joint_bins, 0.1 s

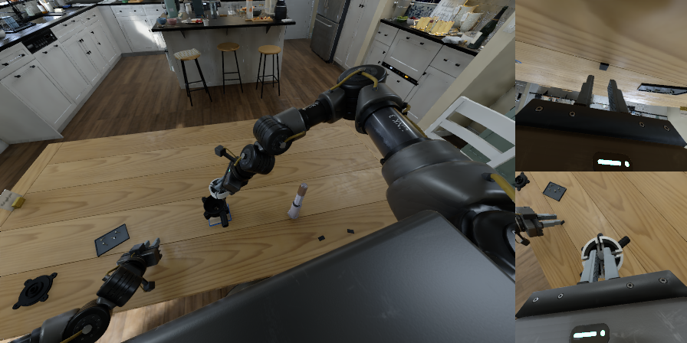R joints 91 26 -109 122 -37 -30 -67, 485 -19 985, 34 54 -77, 85 -53 0, 12. L joints 32 54 -99 118 43 -54 54, 446 284 800, 74 -6 -67, 9 100 0, 26. Torso joints 794. Base. Camera 121 -27 1484, 59 -22 -78, -35 -94 0

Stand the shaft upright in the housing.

129 123 130 125 127 129 132 0 129 130 129 133 128 125 126 61 122 128 128 128
